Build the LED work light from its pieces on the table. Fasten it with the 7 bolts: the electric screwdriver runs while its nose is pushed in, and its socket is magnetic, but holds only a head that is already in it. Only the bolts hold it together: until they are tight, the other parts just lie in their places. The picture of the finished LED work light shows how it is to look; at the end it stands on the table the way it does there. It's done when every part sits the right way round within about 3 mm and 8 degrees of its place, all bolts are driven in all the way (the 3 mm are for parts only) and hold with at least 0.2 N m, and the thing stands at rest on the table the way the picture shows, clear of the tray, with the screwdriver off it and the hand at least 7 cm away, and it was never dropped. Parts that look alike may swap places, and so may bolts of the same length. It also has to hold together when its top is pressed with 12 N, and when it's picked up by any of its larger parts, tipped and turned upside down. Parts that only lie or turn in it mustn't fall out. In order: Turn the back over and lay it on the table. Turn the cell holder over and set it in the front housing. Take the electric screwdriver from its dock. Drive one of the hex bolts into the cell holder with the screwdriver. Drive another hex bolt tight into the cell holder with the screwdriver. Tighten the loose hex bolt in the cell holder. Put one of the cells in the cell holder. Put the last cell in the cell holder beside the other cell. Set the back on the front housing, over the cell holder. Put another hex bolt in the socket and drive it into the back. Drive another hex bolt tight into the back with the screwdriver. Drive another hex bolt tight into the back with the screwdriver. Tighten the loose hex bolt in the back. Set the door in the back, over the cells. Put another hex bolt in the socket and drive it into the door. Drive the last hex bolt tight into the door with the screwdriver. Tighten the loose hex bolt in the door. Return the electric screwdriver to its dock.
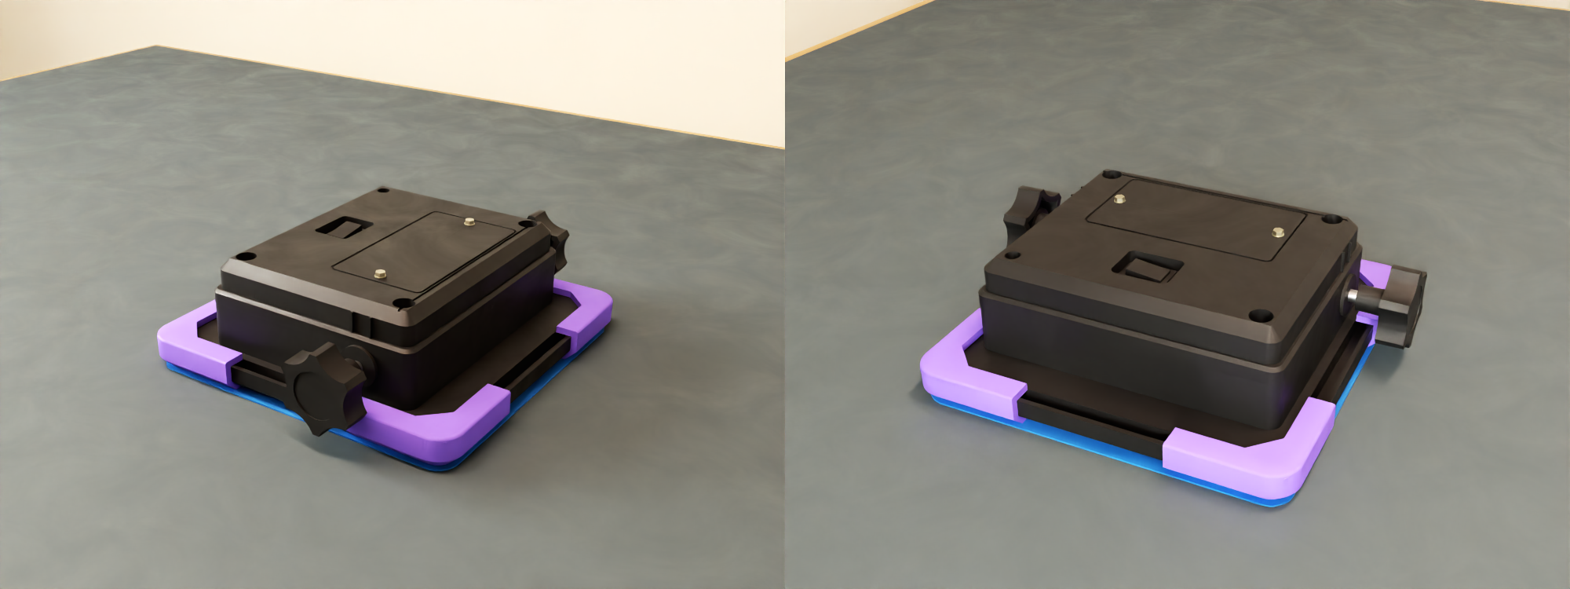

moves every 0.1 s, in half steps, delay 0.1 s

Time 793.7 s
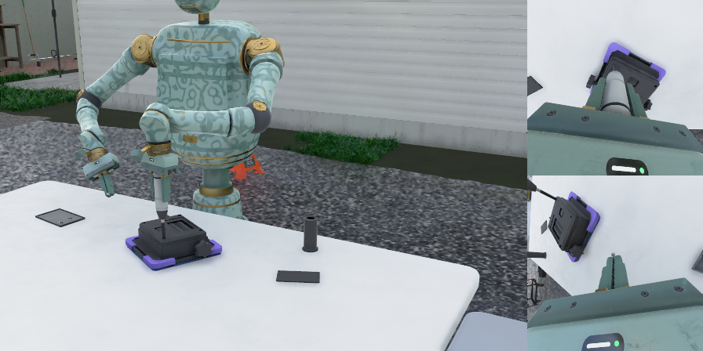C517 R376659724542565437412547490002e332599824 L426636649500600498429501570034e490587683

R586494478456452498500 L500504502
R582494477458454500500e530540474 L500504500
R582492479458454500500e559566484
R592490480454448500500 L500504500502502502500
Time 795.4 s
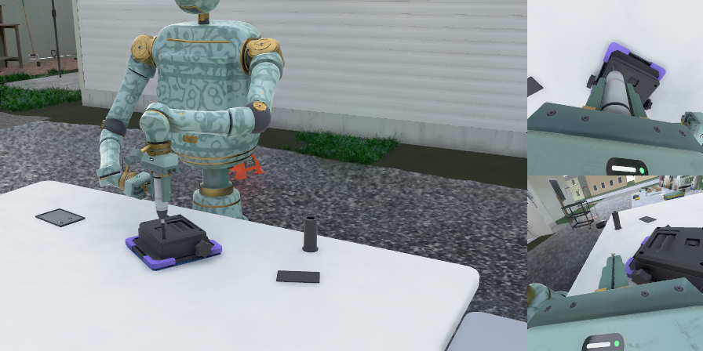C517 R421654714592518467466499406002e359621800 L426636649500600499429501571034e490587683

R500498500
hold
L500504502
L500506502
L500510500
hold
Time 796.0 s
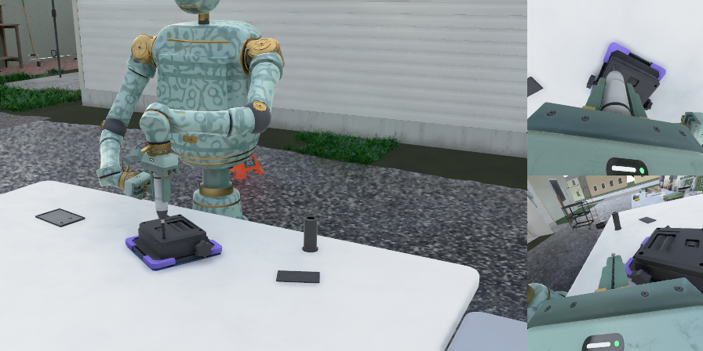C517 R421654714592518467466499406002e359621800 L426637648500600499429500571034e490587683

L500508502
hold
hold
hold
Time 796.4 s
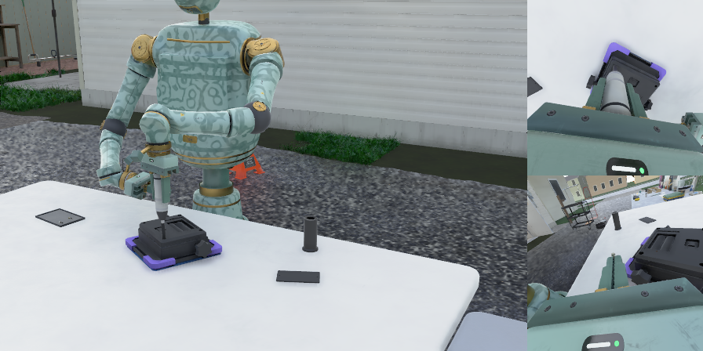C517 R421654714592518467466499406002e359621800 L426637649500600499429501571034e490587683

hold
hold
hold
hold
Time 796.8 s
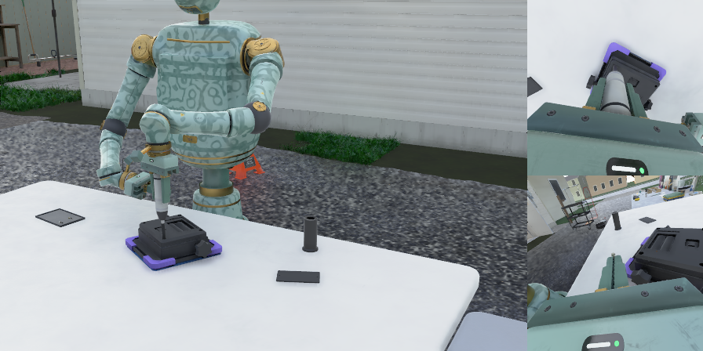C517 R421654714592518467466499406002e359621800 L426637649500600499429501571034e490587683

hold
L499508504
hold
hold
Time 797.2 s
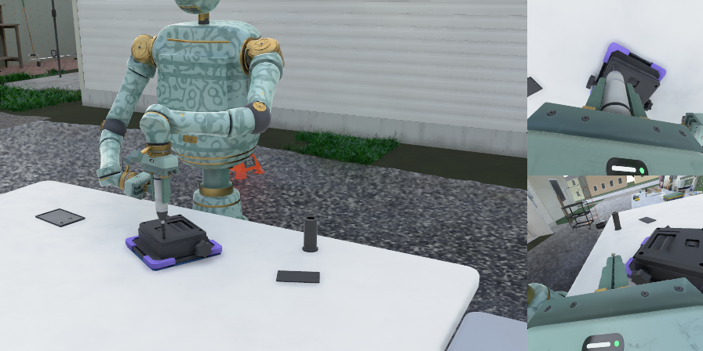C517 R421654714592518467466499406002e359621800 L426637649500600498429501571034e490587683

hold
L500508502
hold
hold
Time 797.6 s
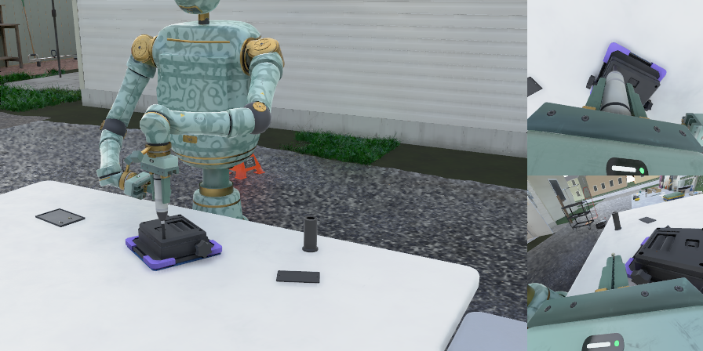C517 R421654714592518467466499406002e359621800 L426637649500600499429501570034e490587683

hold
hold
hold
hold
